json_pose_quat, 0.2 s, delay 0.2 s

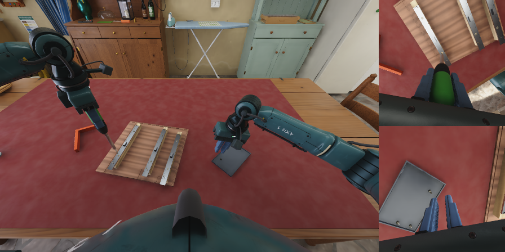R 447 -119 66, -1 25 -97, -2 97 25, 14. L 441 282 223, 1 0 -100, -80 -60 -1, 30. Base. Head 0 45. Camera 111 0 528, 71 0 -71, 0 -100 0
{"right": {"position": [0.447, -0.119, 0.066], "rotation": [0.002, 0.010, -0.992, -0.124], "gripper": 0.014}, "left": {"position": [0.441, 0.282, 0.223], "rotation": [0.001, -0.893, 0.449, -0.004], "gripper": 0.030}, "base": [0.000, 0.000, 0.000], "head": [0.000, 0.784]}

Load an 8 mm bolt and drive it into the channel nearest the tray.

{"right": {"position": [0.451, -0.126, 0.048], "rotation": [-0.004, 0.149, -0.989, -0.012]}, "left": {"position": [0.441, 0.282, 0.222], "rotation": [0.001, -0.893, 0.449, -0.005], "gripper": 0.000}, "head": [0.003, 0.784]}
